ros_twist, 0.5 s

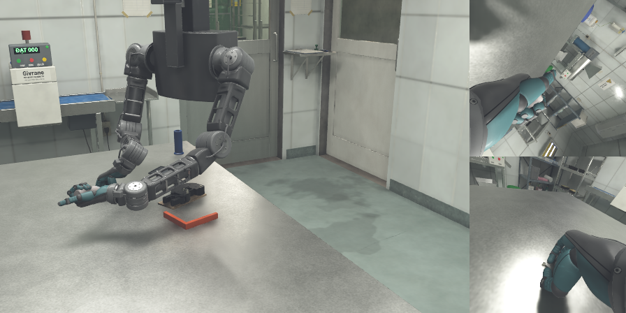R 450 -75 -4, 27 0 -96, 2 -100 1, 3, tips 18 34 107, 18 60 108, 7 43 74, -10 40 66. L 679 33 167, 28 -72 63, -41 51 76, 0, tips 67 -94 80, 21 -34 70, 5 -30 59, -11 -29 56. Base. Camera 1580 1296 700, -78 -54 -30, -57 82 -1

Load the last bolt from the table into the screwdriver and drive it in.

right_twist: {linear: {x: 0.000, y: 0.000, z: -0.007}, angular: {x: 0.00, y: 0.00, z: 0.00}}
right_gripper: {position: 0.000}
right_thumb: {thumb_x: 0.001, thumb_y: 0.006, thumb_z: -0.004}
right_index: {index_x: 0.001, index_y: -0.006, index_z: -0.003}
right_middle: {middle_x: 0.000, middle_y: 0.000, middle_z: -0.002}
right_ring: {ring_x: 0.000, ring_y: 0.000, ring_z: -0.003}
left_twist: {linear: {x: 0.000, y: 0.000, z: 0.000}, angular: {x: 0.00, y: 0.00, z: 0.00}}
left_gripper: {position: 0.000}
left_thumb: {thumb_x: 0.000, thumb_y: 0.000, thumb_z: 0.000}
left_index: {index_x: 0.000, index_y: 0.000, index_z: 0.000}
left_middle: {middle_x: 0.000, middle_y: 0.000, middle_z: 0.000}
left_ring: {ring_x: 0.000, ring_y: 0.000, ring_z: 0.000}
cmd_vel: {linear: {x: 0.000, y: 0.000}, angular: {z: 0.000}}
